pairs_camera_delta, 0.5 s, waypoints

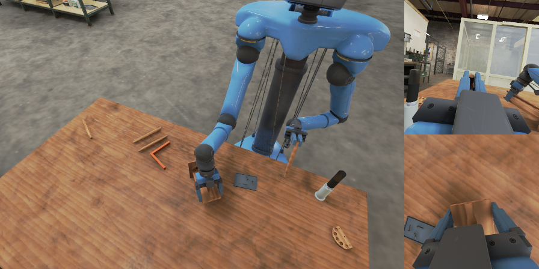R 36 270 929, 12 88 45, -96 23 -18, 86. L 426 35 932, -31 39 -87, -95 -22 24, 13. Base. Camera 1724, -1 -65 -76

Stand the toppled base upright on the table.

R: position x=-20 y=-102 z=-12 rotation rx=-32.8 ry=+7.5 rz=-6.5 grip=-10 | L: position x=+0 y=+0 z=+0 grip=-13 | base forward=+0 left=+0 turn_left=+0.0
